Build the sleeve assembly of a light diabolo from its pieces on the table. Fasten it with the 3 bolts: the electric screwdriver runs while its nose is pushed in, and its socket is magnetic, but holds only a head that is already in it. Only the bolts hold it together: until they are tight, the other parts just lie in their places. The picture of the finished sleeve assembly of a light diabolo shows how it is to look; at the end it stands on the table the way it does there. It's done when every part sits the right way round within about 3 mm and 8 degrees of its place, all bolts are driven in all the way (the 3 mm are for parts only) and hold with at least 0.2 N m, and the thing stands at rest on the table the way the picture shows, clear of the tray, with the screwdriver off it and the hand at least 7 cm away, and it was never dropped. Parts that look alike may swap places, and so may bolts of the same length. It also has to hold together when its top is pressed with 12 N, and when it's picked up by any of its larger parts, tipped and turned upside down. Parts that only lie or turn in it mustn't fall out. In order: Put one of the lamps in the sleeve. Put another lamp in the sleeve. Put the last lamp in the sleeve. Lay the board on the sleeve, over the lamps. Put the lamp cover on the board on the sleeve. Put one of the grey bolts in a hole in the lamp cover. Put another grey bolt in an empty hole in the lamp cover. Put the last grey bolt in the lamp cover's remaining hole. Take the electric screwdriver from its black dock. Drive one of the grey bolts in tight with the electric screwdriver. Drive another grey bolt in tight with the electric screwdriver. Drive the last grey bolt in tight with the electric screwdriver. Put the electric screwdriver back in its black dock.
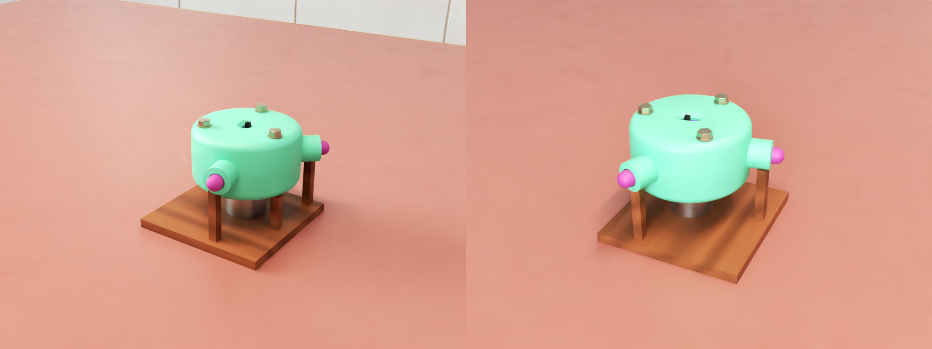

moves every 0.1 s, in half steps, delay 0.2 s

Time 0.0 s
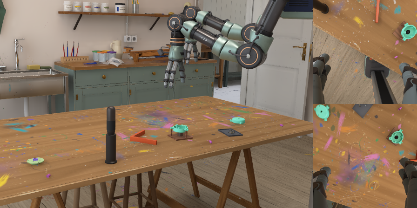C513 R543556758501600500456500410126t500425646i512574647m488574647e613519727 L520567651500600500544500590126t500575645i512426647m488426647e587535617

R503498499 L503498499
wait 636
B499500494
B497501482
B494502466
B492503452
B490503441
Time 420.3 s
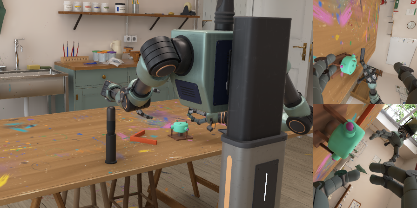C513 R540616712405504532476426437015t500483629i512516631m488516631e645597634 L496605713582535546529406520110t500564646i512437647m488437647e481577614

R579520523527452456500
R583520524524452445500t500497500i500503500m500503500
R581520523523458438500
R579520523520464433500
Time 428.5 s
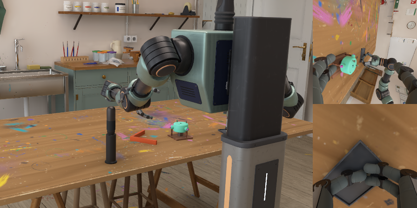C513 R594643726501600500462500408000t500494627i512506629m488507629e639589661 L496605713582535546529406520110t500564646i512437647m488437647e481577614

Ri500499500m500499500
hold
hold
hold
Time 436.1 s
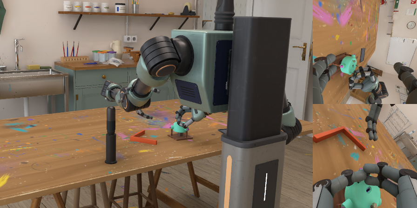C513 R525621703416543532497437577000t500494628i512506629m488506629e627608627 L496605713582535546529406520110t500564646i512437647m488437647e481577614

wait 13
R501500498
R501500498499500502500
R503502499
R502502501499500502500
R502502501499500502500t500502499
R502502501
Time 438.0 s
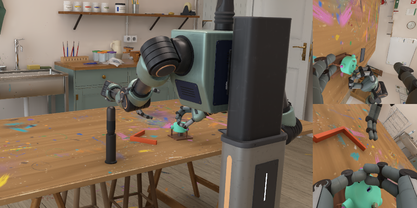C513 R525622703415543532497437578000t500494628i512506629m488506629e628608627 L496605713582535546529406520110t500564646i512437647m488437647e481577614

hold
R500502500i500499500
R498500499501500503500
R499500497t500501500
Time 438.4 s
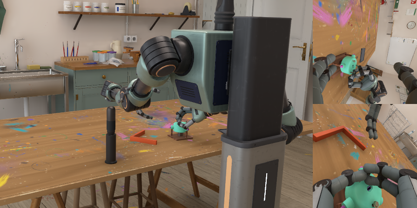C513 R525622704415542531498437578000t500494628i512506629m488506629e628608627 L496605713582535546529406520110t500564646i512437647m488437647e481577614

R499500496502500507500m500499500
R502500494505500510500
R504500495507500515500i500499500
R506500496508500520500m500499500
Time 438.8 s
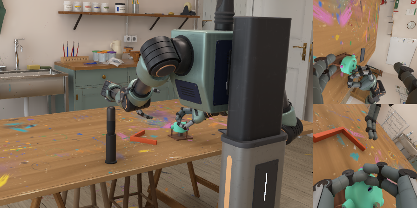C513 R525623704414539532500436577000t500496628i512505629m488505629e629608627 L496605713582535546529406520110t500564646i512437647m488437647e481577614

R505498498509500522500t500501500
R503498499509500522500
R503500497507500522500
R503500497508500520500i500499500
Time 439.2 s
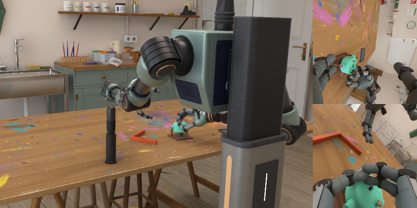C513 R526622703409524534509433573000t500496628i512504629m488505630e631607624 L496605713582535546529406520110t500564646i512437647m488437647e481577614

R504500495508500520500
R503498497508500518500m500499500
R503498497505500515500
R501496498505500510500t500501500
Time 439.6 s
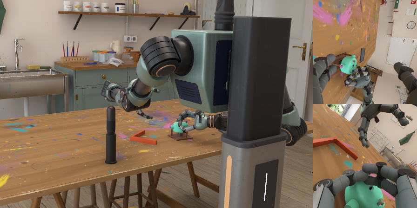C513 R526623703407509534519431570000t500496628i512504629m488505630e631607622 L496605713582535546529406520110t500564646i512437647m488437647e481577614

R501498498m500499499
hold
Ri500499500
Rm500499500
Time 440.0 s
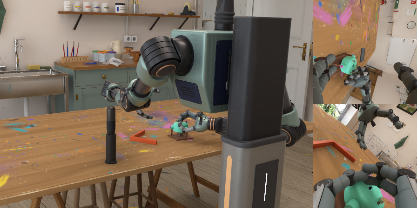C513 R527622703406503535523430568000t500497628i512503629m488504630e630608621 L496605713582535546529406520110t500564646i512437647m488437647e481577614

hold
hold
hold
hold
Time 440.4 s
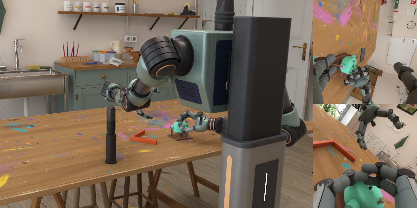C513 R527622703406503535523430568000t500497628i512503629m488504630e630608621 L496605713582535546529406520110t500564646i512437647m488437647e481577614

hold
hold
hold
hold
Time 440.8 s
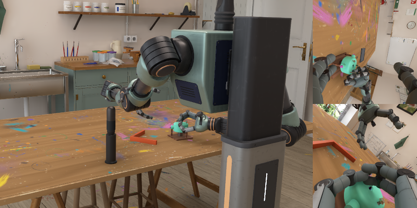C513 R527622703406503535523430568000t500497628i512503629m488503630e630607621 L496605713582535546529406520110t500564646i512437647m488437647e481577614

hold
hold
hold
hold
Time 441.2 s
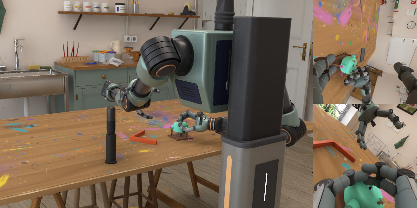C513 R527622703406503535523430568000t500497628i512503629m488503630e630607621 L496605713582535546529406520110t500564646i512437647m488437647e481577614

hold
hold
hold
hold
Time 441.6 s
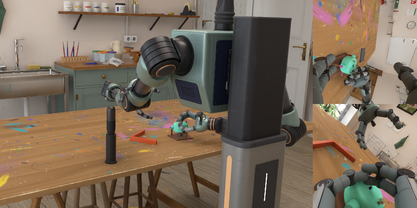C513 R527622703406503535523430568000t500497628i512503629m488503630e630607621 L496605713582535546529406520110t500564646i512437647m488437647e481577614

hold
hold
hold
hold
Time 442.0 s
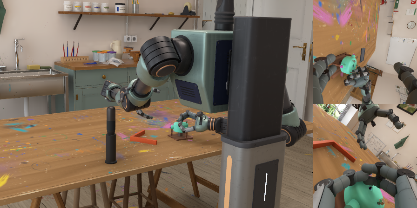C513 R527622703406503535523430568000t500497628i512503629m488503630e630607621 L496605713582535546529406520110t500564646i512437647m488437647e481577614

hold
hold
hold
hold
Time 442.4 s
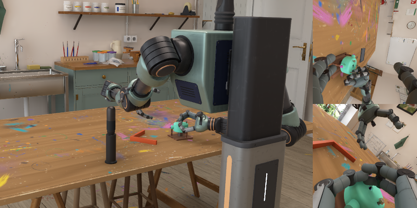C513 R527622703406503535523430568000t500497628i512503629m488503630e630607621 L496605713582535546529406520110t500564646i512437647m488437647e481577614

hold
hold
hold
hold
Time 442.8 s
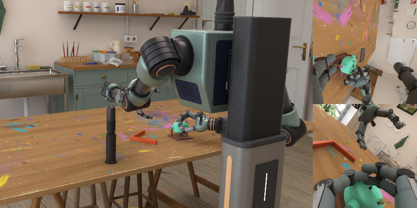C513 R527622703406503535523430568000t500497628i512503629m488503630e630607621 L496605713582535546529406520110t500564646i512437647m488437647e481577614

hold
hold
hold
hold
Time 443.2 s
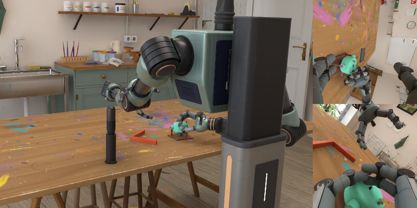C513 R527622703406503535523430568000t500497628i512503629m488503630e630607621 L496605713582535546529406520110t500564646i512437647m488437647e481577614

hold
hold
hold
hold
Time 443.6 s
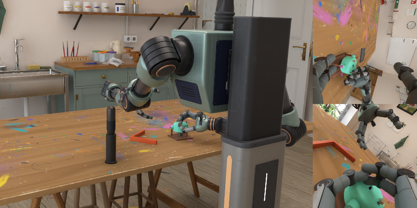C513 R527622703406503535523430568000t500497628i512503629m488503630e630607621 L496605713582535546529406520110t500564646i512437647m488437647e481577614

hold
hold
hold
hold
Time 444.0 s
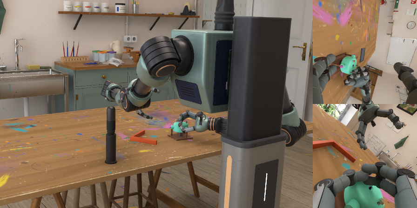C513 R527622703406503535523430568000t500497628i512503629m488503630e630607621 L496605713582535546529406520110t500564646i512437647m488437647e481577614

hold
hold
hold
hold
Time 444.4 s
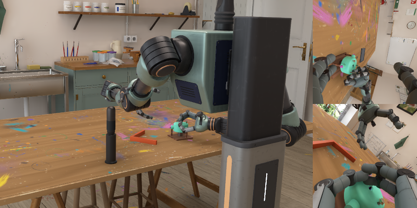C513 R527622703406503535523430568000t500497628i512503629m488503630e630607621 L496605713582535546529406520110t500564646i512437647m488437647e481577614

hold
hold
hold
hold
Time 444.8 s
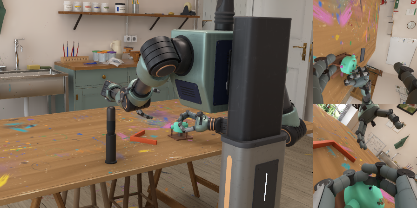C513 R527622703406503535523430568000t500497628i512503629m488503630e630607621 L496605713582535546529406520110t500564646i512437647m488437647e481577614

hold
hold
hold
Rt500499500i500501500m500501500
